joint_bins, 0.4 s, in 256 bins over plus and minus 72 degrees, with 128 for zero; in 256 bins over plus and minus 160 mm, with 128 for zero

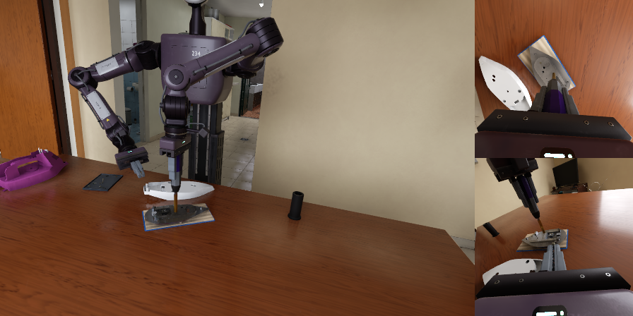R joints 49 56 -114 109 31 0 -119, 419 -46 101, 57 76 -31, 74 -64 -19, 2. L joints 107 25 -127 95 -60 13 68, 496 134 165, 0 0 -100, 100 -1 0, 29. Torso joints 770. Base. Camera 1191 495 493, -92 -22 -32, -26 96 8

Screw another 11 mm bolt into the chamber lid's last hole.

125 115 129 115 137 134 114 0 128 128 128 128 128 128 128 0 128 128 128 128
